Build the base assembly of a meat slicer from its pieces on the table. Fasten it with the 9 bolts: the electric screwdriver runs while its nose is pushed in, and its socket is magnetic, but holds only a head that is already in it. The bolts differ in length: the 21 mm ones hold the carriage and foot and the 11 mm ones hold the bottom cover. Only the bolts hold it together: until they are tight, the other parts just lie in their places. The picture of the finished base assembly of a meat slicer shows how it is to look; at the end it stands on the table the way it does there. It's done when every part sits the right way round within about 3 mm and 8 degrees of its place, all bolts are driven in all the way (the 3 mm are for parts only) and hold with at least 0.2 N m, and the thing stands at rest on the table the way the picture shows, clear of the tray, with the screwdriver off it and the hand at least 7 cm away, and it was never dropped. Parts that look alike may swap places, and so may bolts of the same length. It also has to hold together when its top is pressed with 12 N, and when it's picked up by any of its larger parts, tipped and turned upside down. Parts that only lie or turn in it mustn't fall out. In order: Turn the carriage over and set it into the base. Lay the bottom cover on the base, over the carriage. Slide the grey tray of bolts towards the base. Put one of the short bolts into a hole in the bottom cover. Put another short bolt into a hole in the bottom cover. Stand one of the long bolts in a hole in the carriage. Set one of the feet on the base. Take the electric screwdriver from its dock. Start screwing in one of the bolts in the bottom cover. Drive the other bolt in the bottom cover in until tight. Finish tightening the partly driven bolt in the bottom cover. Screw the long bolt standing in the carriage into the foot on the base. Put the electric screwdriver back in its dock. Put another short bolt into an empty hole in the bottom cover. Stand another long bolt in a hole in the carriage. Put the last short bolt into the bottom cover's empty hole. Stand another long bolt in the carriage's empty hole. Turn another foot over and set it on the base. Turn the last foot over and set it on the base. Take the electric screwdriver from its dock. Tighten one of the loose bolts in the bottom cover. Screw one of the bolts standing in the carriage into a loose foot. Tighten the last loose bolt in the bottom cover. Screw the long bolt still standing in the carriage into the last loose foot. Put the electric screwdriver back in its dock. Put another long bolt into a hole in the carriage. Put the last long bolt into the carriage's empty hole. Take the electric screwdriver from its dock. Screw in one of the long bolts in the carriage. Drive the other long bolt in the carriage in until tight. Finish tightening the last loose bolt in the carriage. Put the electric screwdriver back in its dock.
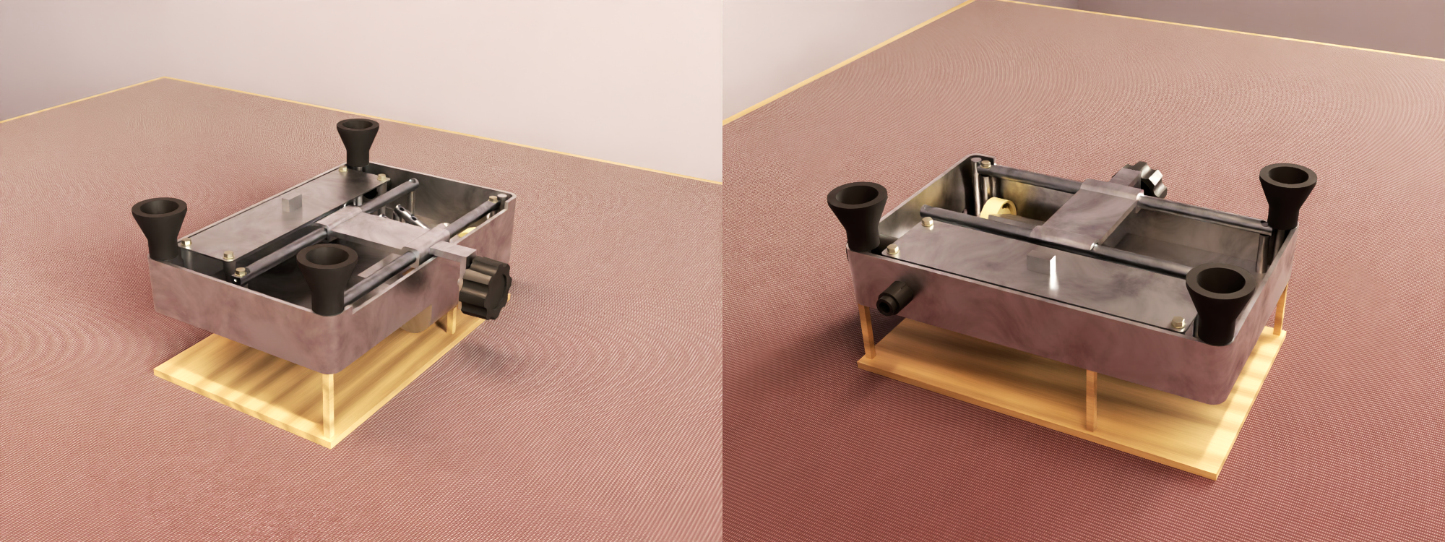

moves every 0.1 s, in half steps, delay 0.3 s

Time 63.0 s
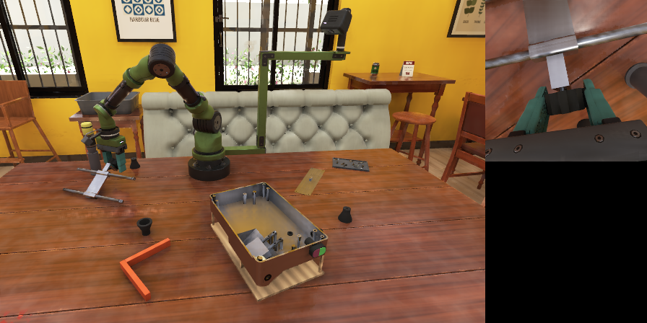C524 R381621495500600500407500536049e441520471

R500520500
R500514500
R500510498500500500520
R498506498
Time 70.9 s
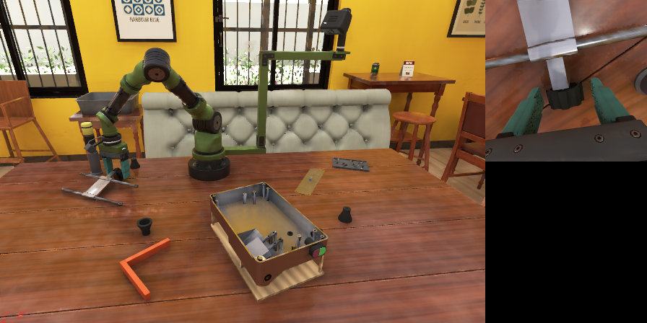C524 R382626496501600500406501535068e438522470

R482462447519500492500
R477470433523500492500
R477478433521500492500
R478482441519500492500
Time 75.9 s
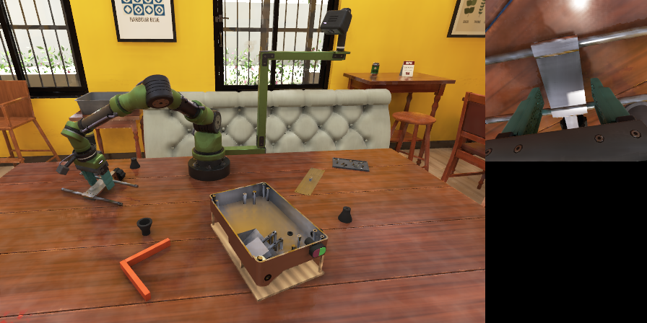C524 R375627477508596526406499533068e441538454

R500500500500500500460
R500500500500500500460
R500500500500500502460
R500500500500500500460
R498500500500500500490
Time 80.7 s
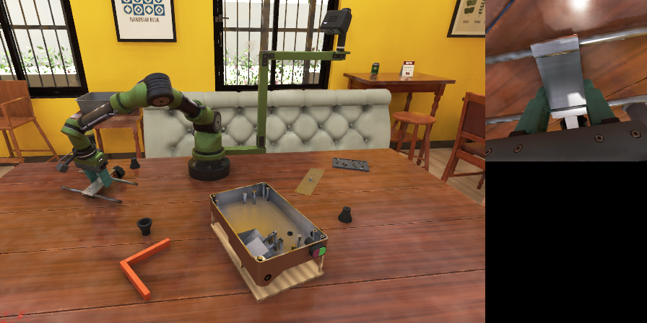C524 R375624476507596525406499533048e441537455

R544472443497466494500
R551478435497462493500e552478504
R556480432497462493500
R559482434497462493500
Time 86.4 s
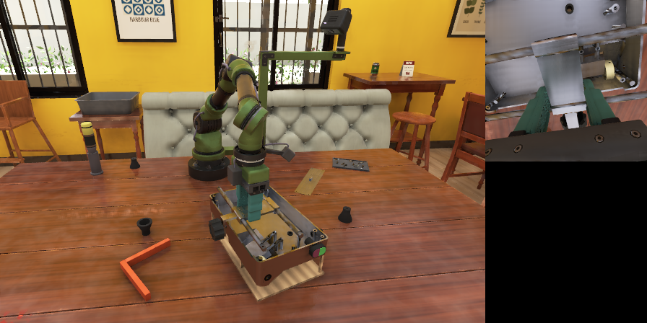C524 R504596392499600501542501409048e496525467

R496524511
R497516505500500502500
R498508502
hold
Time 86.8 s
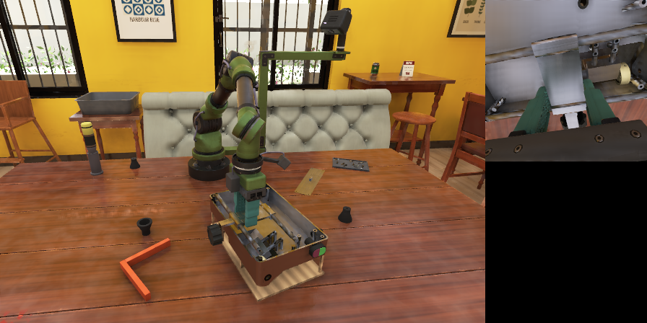C524 R502603396498600500544500410048e496523470

R499504504
hold
hold
R500498498
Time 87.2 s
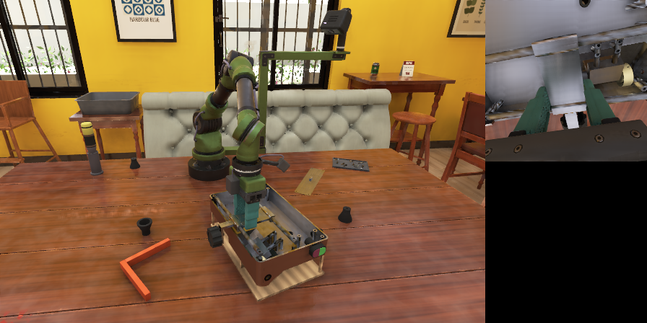C524 R502605396498600498544499410048e497522471

hold
hold
R502498498
R502504498500500500518
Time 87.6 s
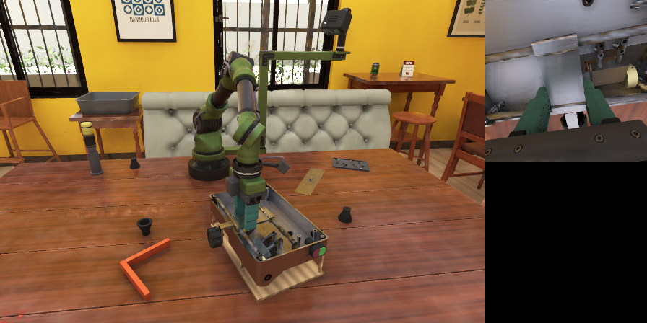C524 R502606396498600500544501410048e497523470

hold
hold
R500500500498500498500
hold
hold
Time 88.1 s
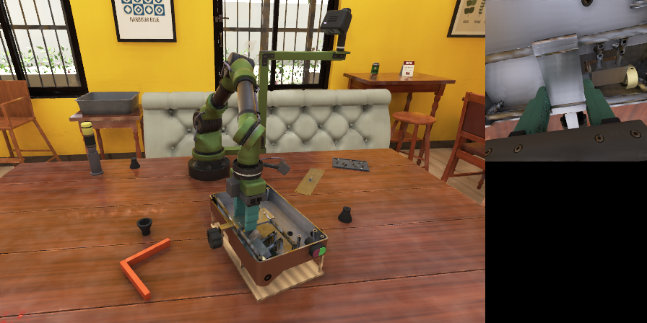C524 R502606396497600501544502410049e497524469

hold
hold
hold
hold
hold
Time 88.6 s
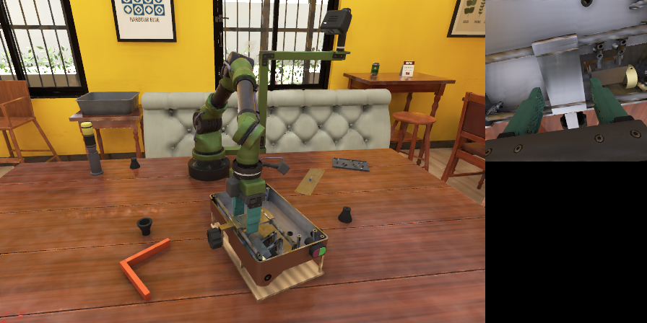C524 R502606396498600500544501410066e497523470

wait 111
R500494500
R500486500
R503478506
R509472515500498500460
R518472531500494500500
R532476549500492500500e509472545
R541486567500490500500
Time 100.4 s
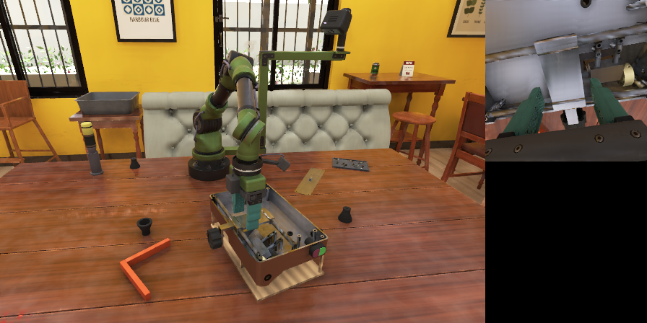C524 R502603396498600499544500410066e497522471

R550496582502488500500
R554502589502486500500
R554506589502486500500
R554508589502486500500
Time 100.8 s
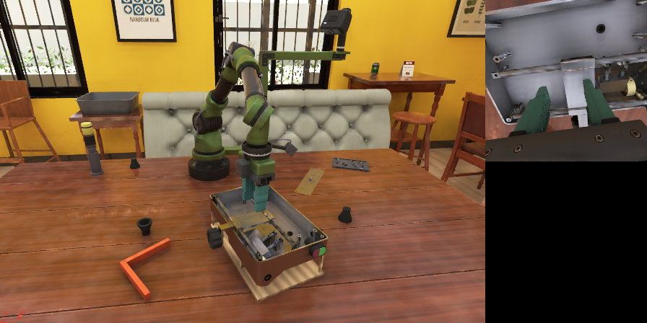C524 R509598407498600499549500413041e497516480

R552508590500486500500
R552510590500486500500e476480533
R554512589502486500500
R555510587502488500500e481488518
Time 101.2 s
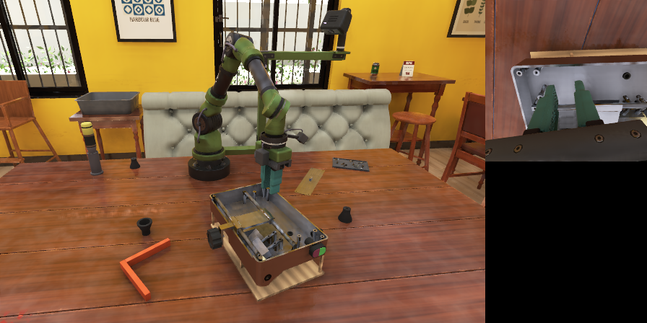C524 R521599427499600500558500419026e496510493

R556512589502486500500
R554512587500486500500e490494510
R554512589500486500500
R554512587502488500500e503500506
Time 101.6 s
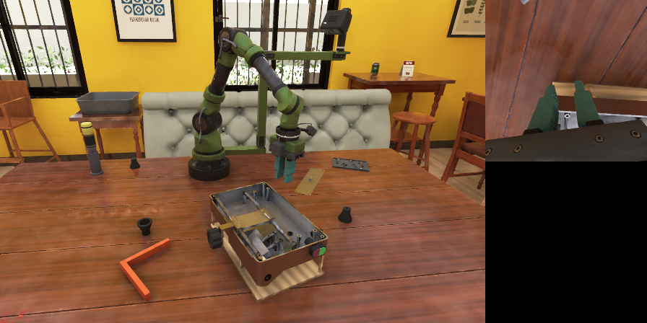C524 R533602447499600500566501425026e492506500

R556516589502486500500e510504498
R554516587502486500500
R552516590502486500500e520508500
R552518592502486498500e523510493
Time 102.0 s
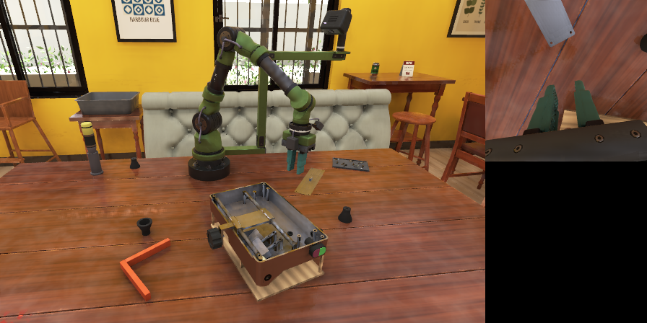C524 R545604466498600499574501433026e491505502

R554520589502488498500e531514494
R554522587500488500500e541520490
R554524587500486500500e546528483
R550524582502486498500e548530483
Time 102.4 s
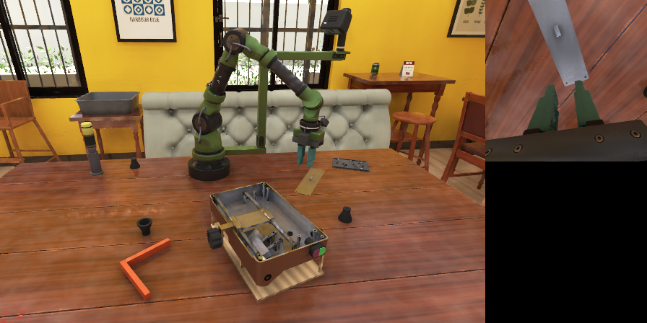C524 R557608486499600500581501441026e496507502

R547522573502488498500e546532485
R535518554502492500500e538528487
R521512537500496500500e526522487
R512506520
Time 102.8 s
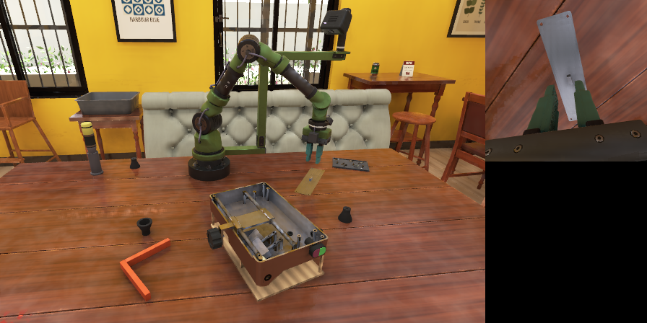C524 R569613505499600500586501450026e506513499

hold
R500500500502498500500
hold
R500500500
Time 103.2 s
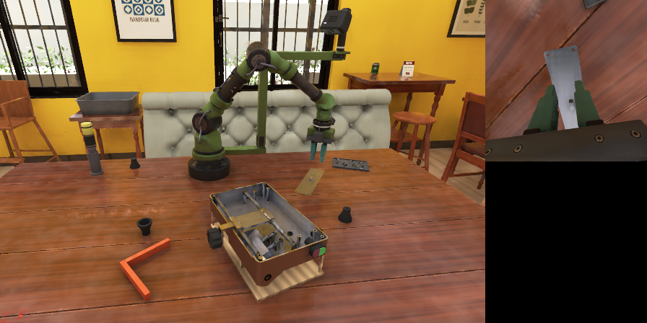C524 R575616514499600499588501453026e512518496

hold
hold
hold
hold
hold
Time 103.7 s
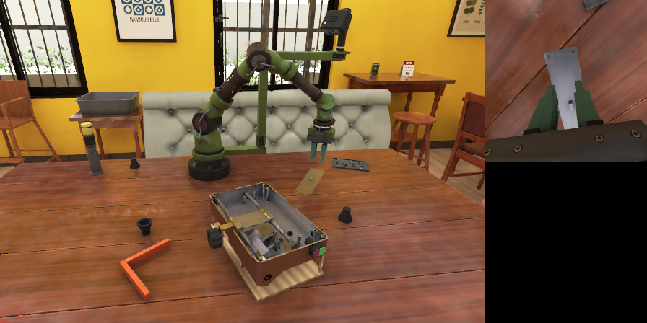C524 R575616514499600500589501454026e512518496

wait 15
R497502496
R494506489
R488514478
R481522465
R477530456
R477534454
R478536459500498498500
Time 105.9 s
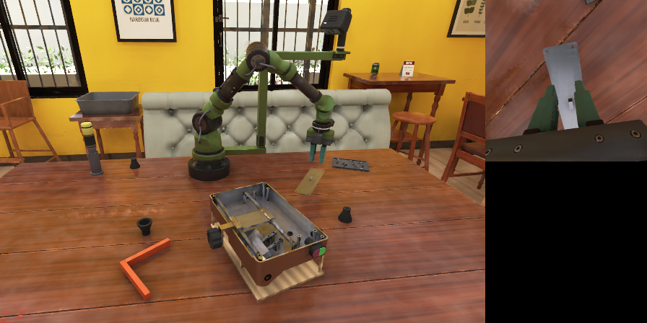C524 R574618511499600500589501454026e511518495

R484534470
R490528481500500500500
R496522491
R497516496
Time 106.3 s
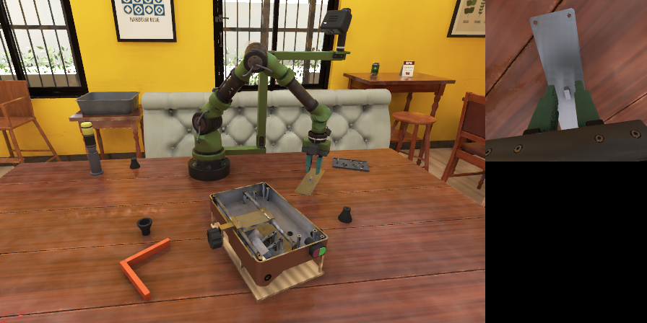C524 R568625502500600500589500454026e510518491

R498510500
R500506500
hold
hold
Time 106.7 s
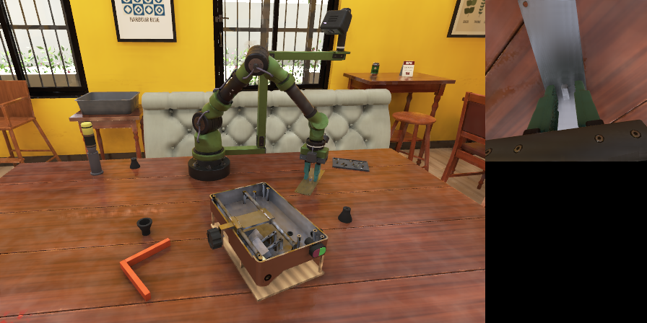C524 R567630499500600500589500454026e511520489

R500500500500500500474
hold
hold
hold
hold
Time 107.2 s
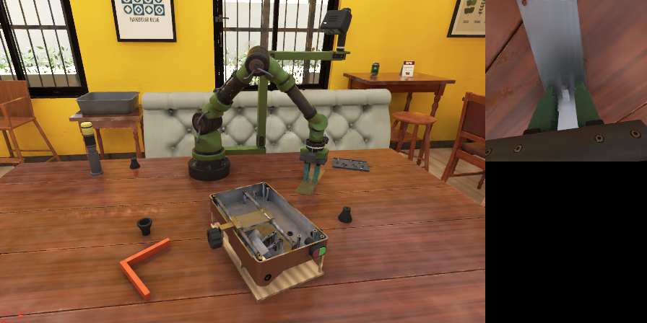C524 R567631499500600500589500454026e512520489

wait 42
R500498500
R500494500
R500486500
R498470492500504500500
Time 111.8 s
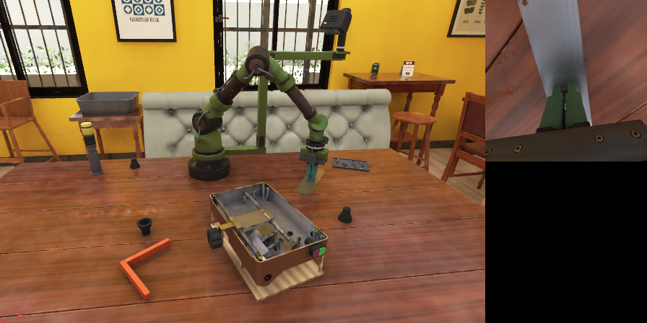C524 R567631499500600500589500454007e512520489

R495454483500510500500
R488444468500522500500e459474498
R480436451500530500500
R475432435500538500500
